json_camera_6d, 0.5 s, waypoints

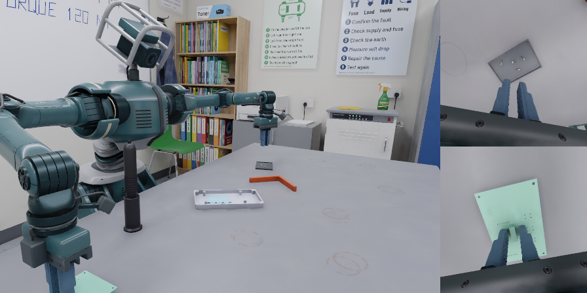R -262 243 484, -2 98 22, 86 13 -49, 20. L 205 -15 1348, -2 98 21, -80 11 -59, 13. Base. Camera 379, 2 -98 -22
{"right": {"position": [-0.262, 0.243, 0.484], "rotation": [0.505, -0.178, 0.844, 0.863, 0.129, -0.489], "gripper": 0.020}, "left": {"position": [0.205, -0.015, 1.348], "rotation": [0.600, 0.182, -0.779, -0.799, 0.107, -0.591], "gripper": 0.013}, "base": [0.000, 0.000, 0.000]}

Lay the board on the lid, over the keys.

{"right": {"position": [-0.261, 0.240, 0.483], "rotation": [0.504, -0.177, 0.845, 0.864, 0.127, -0.488], "gripper": 0.000}, "left": {"position": [0.205, -0.015, 1.348], "rotation": [0.600, 0.182, -0.779, -0.799, 0.107, -0.591], "gripper": 0.013}, "base": [0.000, 0.000, 0.000]}
